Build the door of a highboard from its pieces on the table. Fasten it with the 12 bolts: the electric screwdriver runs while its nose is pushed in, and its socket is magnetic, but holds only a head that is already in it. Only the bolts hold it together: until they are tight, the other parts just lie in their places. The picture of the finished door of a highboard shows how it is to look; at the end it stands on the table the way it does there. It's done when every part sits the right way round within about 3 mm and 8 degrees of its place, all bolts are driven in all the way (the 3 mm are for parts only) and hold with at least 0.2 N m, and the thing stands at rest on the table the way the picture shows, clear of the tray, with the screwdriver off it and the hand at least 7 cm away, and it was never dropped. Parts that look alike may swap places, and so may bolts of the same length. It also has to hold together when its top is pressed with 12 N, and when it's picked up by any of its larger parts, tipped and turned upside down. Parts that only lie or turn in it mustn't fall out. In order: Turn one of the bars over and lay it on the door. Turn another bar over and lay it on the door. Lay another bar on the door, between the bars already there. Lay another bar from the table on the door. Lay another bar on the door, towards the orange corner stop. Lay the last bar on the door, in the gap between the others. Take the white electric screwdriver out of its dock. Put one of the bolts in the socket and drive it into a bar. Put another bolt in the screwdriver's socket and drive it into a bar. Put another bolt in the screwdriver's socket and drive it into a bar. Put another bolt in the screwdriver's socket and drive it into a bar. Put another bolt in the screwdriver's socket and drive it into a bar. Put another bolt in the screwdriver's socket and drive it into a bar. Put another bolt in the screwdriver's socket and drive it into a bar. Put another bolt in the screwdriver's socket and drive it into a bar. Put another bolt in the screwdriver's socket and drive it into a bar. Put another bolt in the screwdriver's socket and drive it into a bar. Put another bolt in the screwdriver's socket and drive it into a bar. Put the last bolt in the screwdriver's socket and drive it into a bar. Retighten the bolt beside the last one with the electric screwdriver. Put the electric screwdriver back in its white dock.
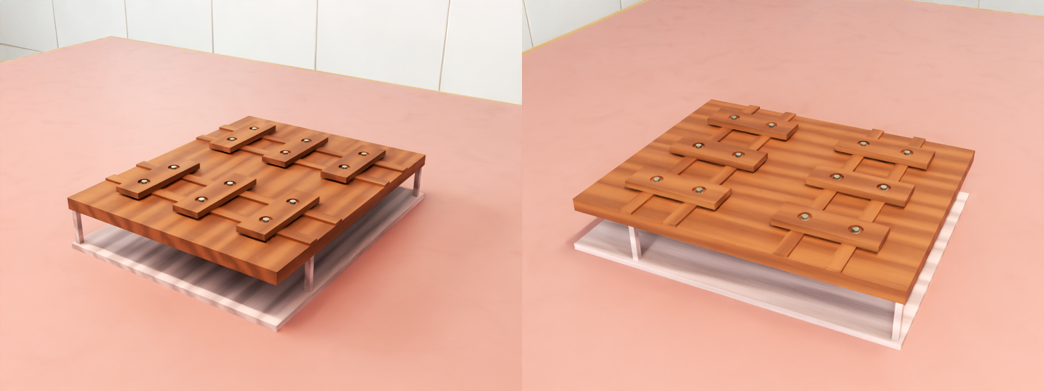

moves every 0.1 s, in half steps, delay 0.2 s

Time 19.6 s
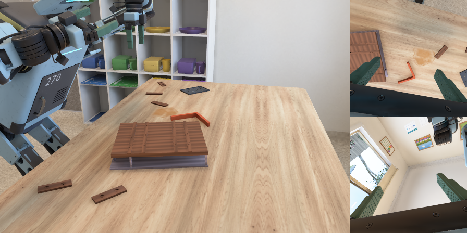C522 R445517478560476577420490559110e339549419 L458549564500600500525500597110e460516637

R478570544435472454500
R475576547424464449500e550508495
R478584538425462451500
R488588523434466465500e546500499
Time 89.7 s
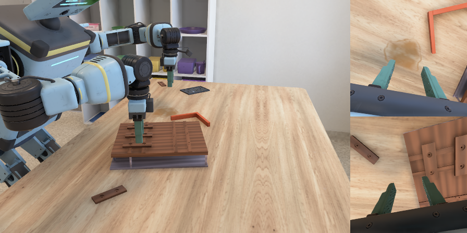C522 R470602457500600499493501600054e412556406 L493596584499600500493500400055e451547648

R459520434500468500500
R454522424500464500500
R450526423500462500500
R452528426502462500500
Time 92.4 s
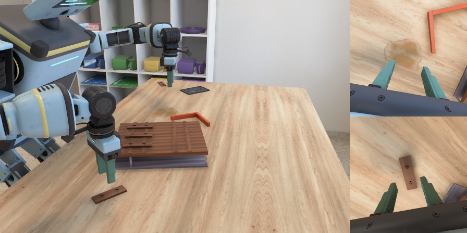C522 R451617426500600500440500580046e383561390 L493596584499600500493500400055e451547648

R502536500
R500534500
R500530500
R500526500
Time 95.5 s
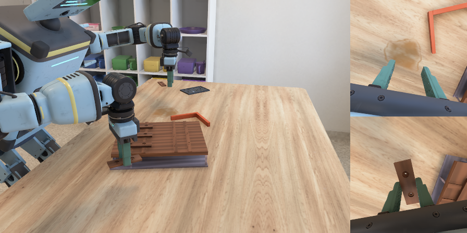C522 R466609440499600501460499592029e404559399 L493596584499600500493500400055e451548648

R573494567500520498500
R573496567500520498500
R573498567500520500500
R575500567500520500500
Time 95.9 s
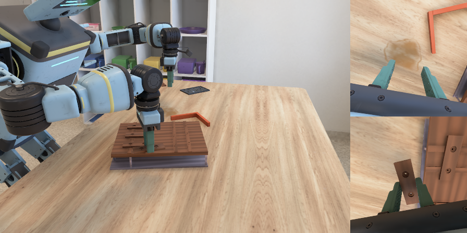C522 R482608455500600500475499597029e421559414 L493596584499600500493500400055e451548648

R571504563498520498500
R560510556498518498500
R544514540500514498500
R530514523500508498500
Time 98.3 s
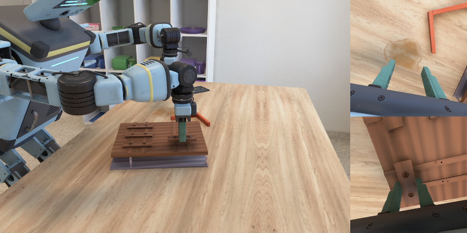C522 R503612475500600500496500600029e436560438 L493596584499600500493500400055e451548648

R500514500
R500510498
R500508498
R500506500
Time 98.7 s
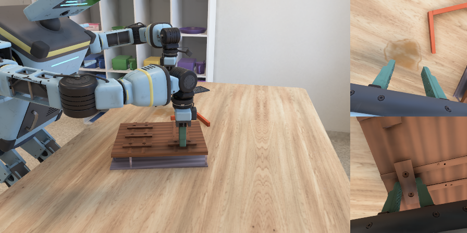C522 R504616475500600500496500600029e436561439 L493596584499600500493500400055e451548648

hold
R500506500
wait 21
R500506500500500498519
L499502508500502500500
R502502500500500500500 L498502520500506500500
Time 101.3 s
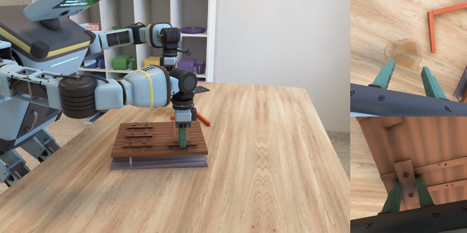C522 R504616475500600500496500600032e435562438 L493596584499600500493500400055e451548648

R500492502 L494504541500510500500
R500478502500500500506 L491508565500516500500
R491470491 L488510584500522500500
R478470478 L487510594500526500500
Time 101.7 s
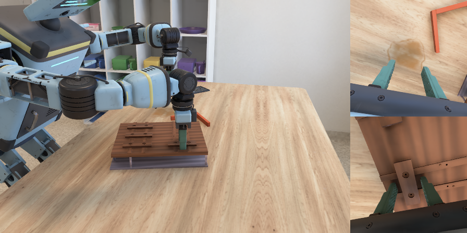C522 R504616475500600500496500600054e435561438 L492597591499600500487500401055e445549654

R460474462 L488512598500528500500
R444476447e460486426 L488512600500526500500
R433478438 L488512602500526500500
R429480433 L486512602500528500500
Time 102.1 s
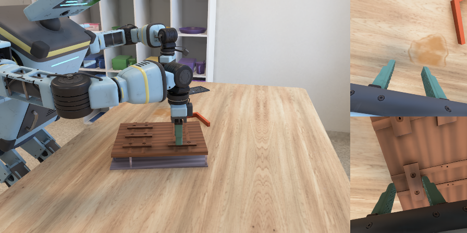C522 R497609468501600500496500600054e430558426 L489600612499600500467500406055e430551664

R426482429 L486514602500528500500
R426480429 L488514602502526500500
R424478429 L488514602502526500500
R424478429 L488512602500528500500
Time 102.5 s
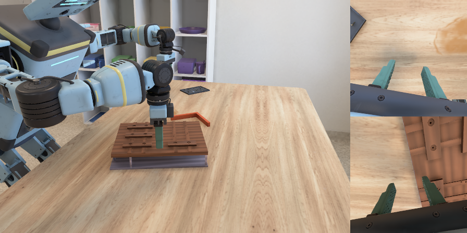C522 R482605453501600500496500600054e416557409 L486603634499600499449499414055e416552670

R424478429 L486512600500528500500e459506510
R424480427e416488448 L486512600502528500500
R429482433 L488512600502526500500e471506507
R436480440500500502500 L488512600500526500500
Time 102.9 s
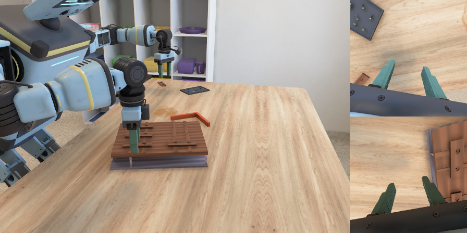C522 R465600438501600500496500600054e398555395 L483606657499600500432499427055e407552673

R449488455 L488514600500528500500
R469488469 L488512602500528500500
R482496484e479490494 L488516602502528500500
L492518601502528498500e508504499
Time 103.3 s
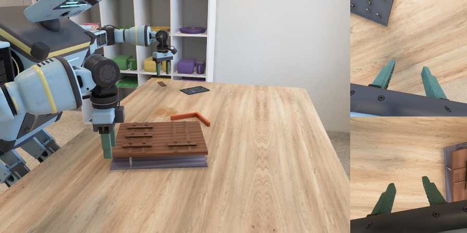C522 R453596426501600500496500600054e385554390 L480608679499600500418499442055e404552673

R500502498e500498500 L491522593502526500500
L490526581500524500500
L494524559500518500500
L496522537502512500500
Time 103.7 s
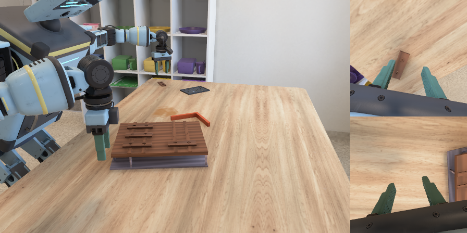C522 R451596425500600500496500600054e383553389 L478612700499600500408499460055e407552673

L500512518502508500500
hold
hold
L500500500
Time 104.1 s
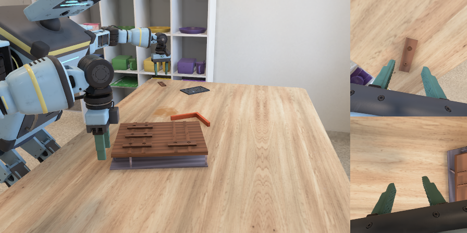C522 R451596424500600500496500600054e384553389 L477616707499600500405499468055e409553672

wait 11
L500502500500500500492
L500510500
L502522500
L504532498
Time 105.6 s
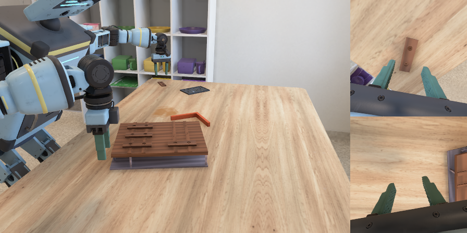C522 R451596424500600500496500600054e384553389 L477617708499600500405499468048e409553672

L504538498
L502538500
L502532500
L500528500
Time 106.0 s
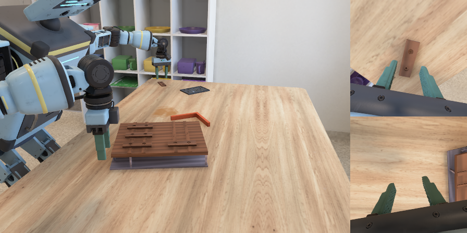C522 R451596424500600500496500600054e384553389 L477624707499600500405499468047e411553672

L498526500
L500520500
L500512500
L500506500
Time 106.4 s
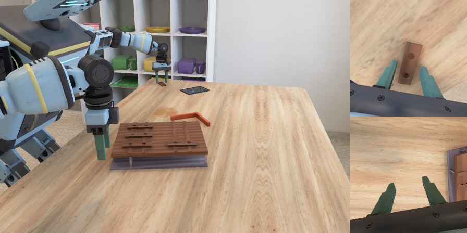C522 R451596424500600500496500600054e384553389 L477630707499600500405499468047e413554671

hold
hold
L500500500500500500460
L500500500500500500460
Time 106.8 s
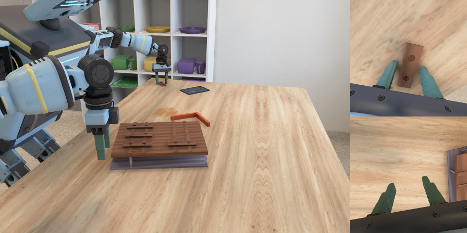C522 R451596424500600500496500600054e384553389 L477631707499600500405499468047e413554671

L500500500500500500460
hold
hold
hold
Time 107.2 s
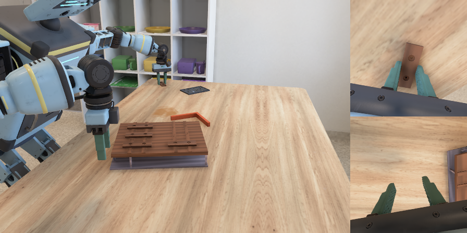C522 R451596424500600500496500600054e384553389 L477631707499600500405499468029e413554671

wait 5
L500496500
L500486500
L500472498
L501456494500498500500
L503444486500494500500
L503434468500488500500
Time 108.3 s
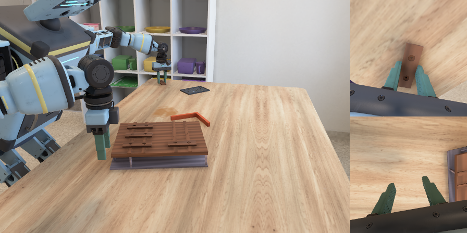C522 R451596424500600500496500600054e384553389 L477627707499600500405499468029e411553672

L507432447500482500500
L508444425500478500500
L511464406498478500500e482502504
L514482396498480500500
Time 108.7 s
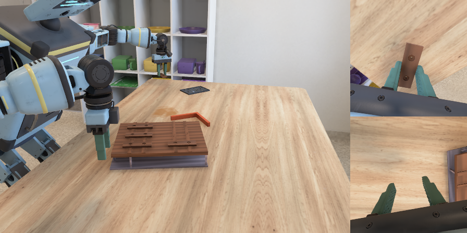C522 R451596424500600500496500600054e384553389 L479613698500600501409500458029e405551673

L513492394498482500500
L513498392498482502500
L513500392498480502500
L511500392500480500500
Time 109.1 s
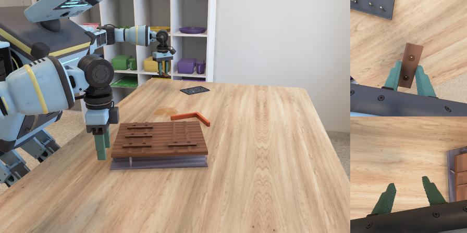C522 R451596424500600500496500600054e384554389 L481609675500600500417500444029e405551673

L511500392500482500500
L513500394498482500500
L513500394498480500500
L513500394500480500500
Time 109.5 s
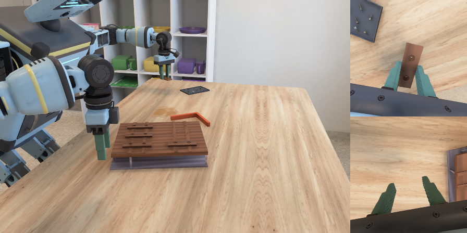C522 R451596424500600500496500600054e384554389 L484609652499600501426500433029e411552672

L513500394500482500500
L513500394498482500500e560500476
L513498394498480500500
L513500394500480500500e567500465
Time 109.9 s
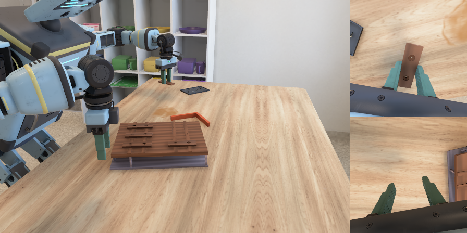C522 R451596424500600500496500600054e384553389 L487609628499600501436500423029e424553667

Re502508500 L511502394500482500500
L513496394500482498500e570502455
L509498395500480500500
L513492394498480500500
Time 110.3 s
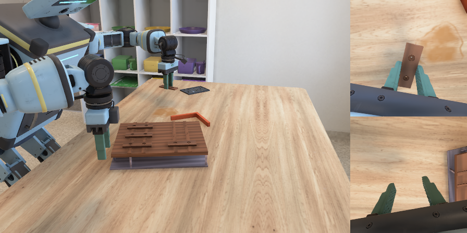C522 R451597424500600500496500600054e384553389 L490609605499600500448500414029e439555659

L511502394498482500500e568502437
L513498394500482500500
L513496394500482500500
L513496394500482498500
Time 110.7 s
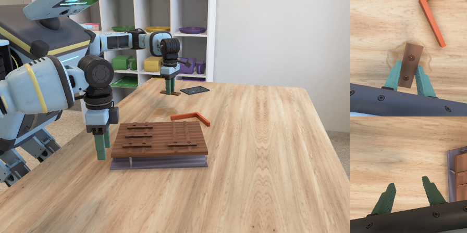C522 R451597425500600500496500600054e384554389 L493608581499600500461500408029e454555644

L513500394500480498500
L513500392498480500500
L513502392498482500500e541496407
L513500394500482500500
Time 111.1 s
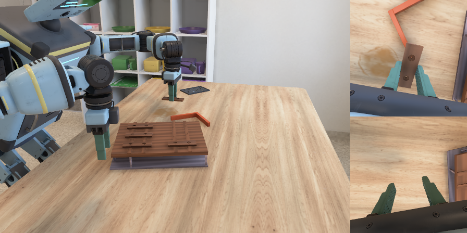C522 R451596425500600500496500600054e384554389 L496607558500600501476500403029e466556625

L512498396500482498500
L512500396500482498500
L512504396500482498500
L512510404498482500500
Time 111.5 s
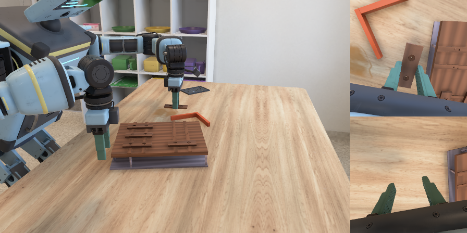C522 R451596424500600500496500600054e384554389 L499607534500600500489500401029e473555603

L510514419498484500500
L506514443500490498500
L505512467500494498500
L503506486
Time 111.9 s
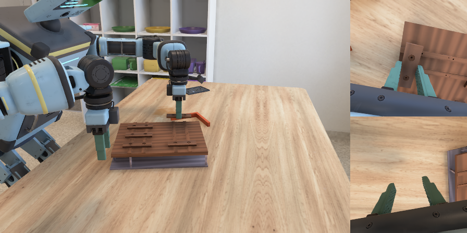C522 R451596424500600500496500600054e384554389 L502610515499600500502500400029e474556585

hold
hold
hold
hold
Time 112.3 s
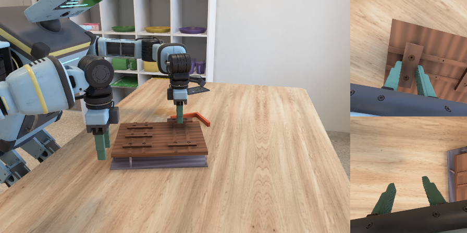C522 R451596424500600500496500600054e384554389 L502611512500600500504500400029e473557583

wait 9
L500504500
L500514500
L498522500
L498522500
L500516500
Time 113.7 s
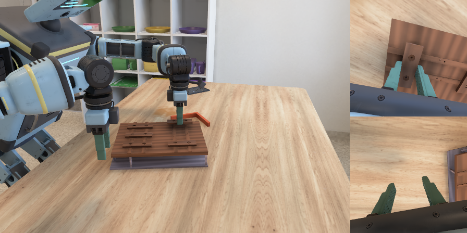C522 R451596424500600500496500600054e384554389 L502614512500600500504500400029e473558583

L500510500
L500508500
L500506500
L500506500
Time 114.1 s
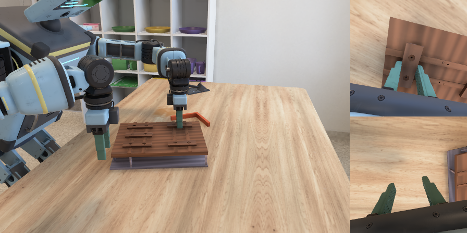C522 R451596424500600500496500600054e384554389 L502616512500600500504500400029e473559583

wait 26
L500506500500498498519
hold
hold
hold
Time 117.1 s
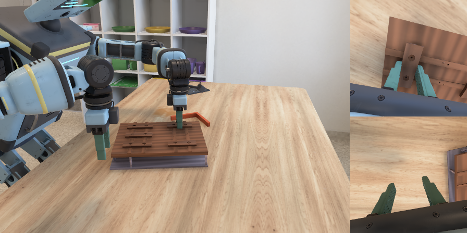C522 R451596424500600500496500600054e384554389 L502617512500600499505499400038e473560584

L500498500
L500492500
L500482500
L500470500
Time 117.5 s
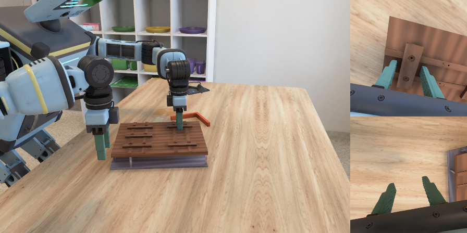C522 R451596424500600500496500600054e384554389 L502617512501600500505500400048e473560584

L500462500
L500454500500500502500
L500452500
L500460500
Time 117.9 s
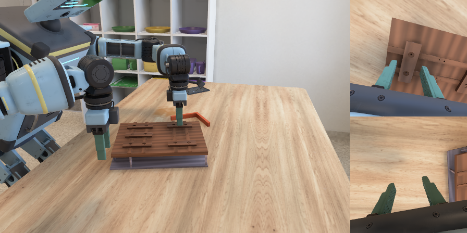C522 R451596424500600500496500600054e384554389 L502610512501600500505500400048e474556584

L500474500
L500488500
hold
hold
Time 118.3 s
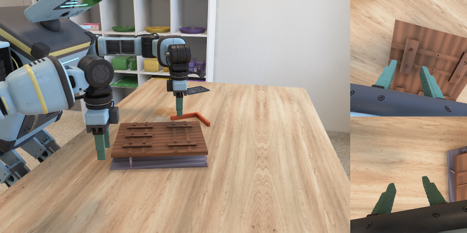C522 R451596424500600500496500600054e384554389 L502602512500600500505500400048e474553584

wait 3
B502503500
B507508500
B514515500
B521522500
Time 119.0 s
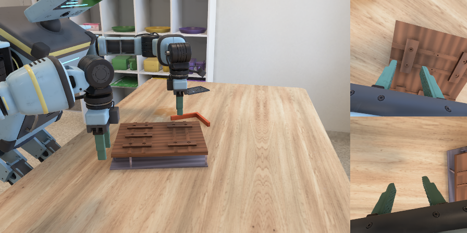C522 R452596425500600500496500600054e385554391 L503602512500600500505500400048e475552585

B525528500
B528531500
B529532500
B529531500
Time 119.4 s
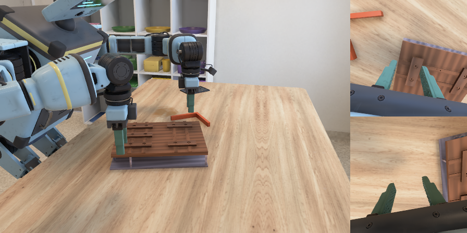C522 R466596434500600500496500600054e398554399 L516602521500600500505500400048e488552593

B527530500
R500500500 B524526500
B519521500
B513514500
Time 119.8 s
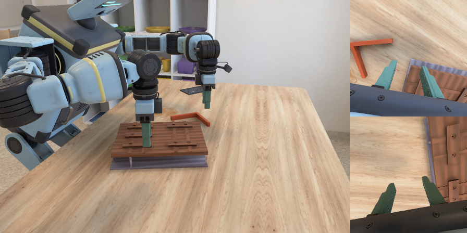C522 R481596444500600500496500600054e413554409 L532602531500600500505500400048e503553603

B506507500
hold
hold
hold
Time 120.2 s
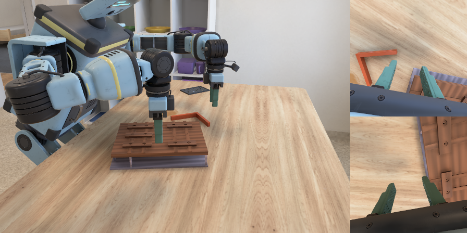C522 R486596447500600500496500600054e418554412 L536602534500600500505500400048e508553606

hold
hold
hold
hold
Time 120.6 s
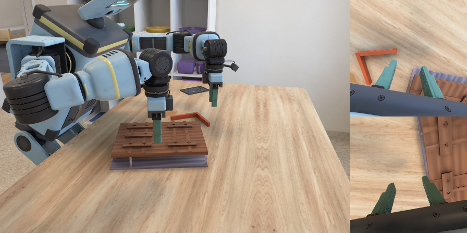C522 R485596447500600500496500600054e418554412 L536602534500600500505500400048e507553606

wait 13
L500500500500500500506
R495502492500498500500 L499500508
R488502481500496500500 L498498522
R478506460500490500500 L497496545
R467510437500484500500 L493494569
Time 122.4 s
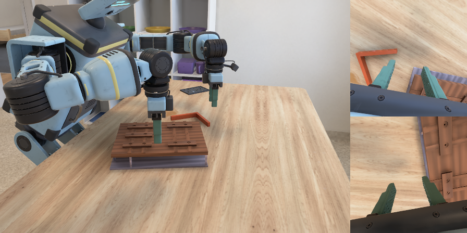C522 R485596445500600500495500600054e416554411 L536602535500600500505500400054e508553608

R458512420500482500500 L489492588
R451512411500478500500 L488492600
R446512407500476500500 L488492604
R448512405500478500500 L489492606
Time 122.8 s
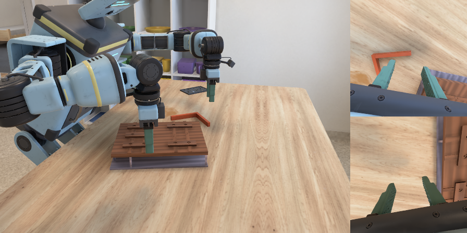C522 R477599431500600500483500598054e402554408 L534600551500600499505499400054e507553627

R448512405500478500500 L488492604
R448512405498478500500 L488492604
R448512405498478500500 L488492604
R448514405500476500500 L487494606e454492585
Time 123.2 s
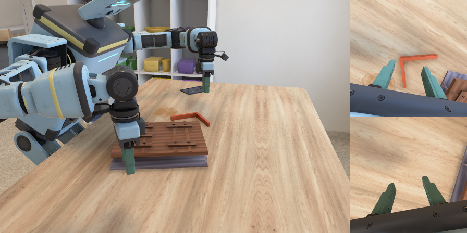C522 R465601410500600501466499594054e387554408 L531599574500600499505499400054e500553648

R448514407500476500500e464494504 L488494600
R446512407498478500500 L489492592e453498567
R448512407498478500500e478492504 L493494571502500500500
R448514407500476500500 L493500547e475506529
